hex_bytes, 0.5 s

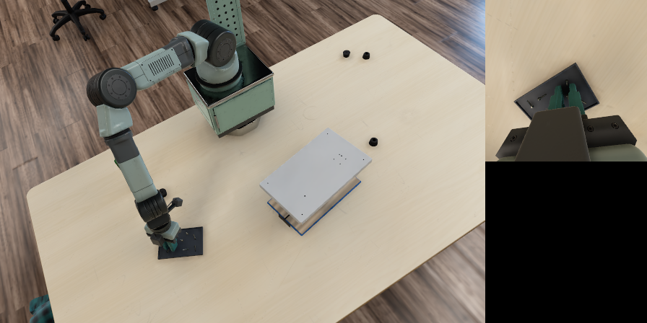R -379 1067 404, -5 99 -15, -95 0 31, 14. Camera 1084, -11 83 55, 99 13 0

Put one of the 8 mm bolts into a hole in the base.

8027FE812800800800FEE
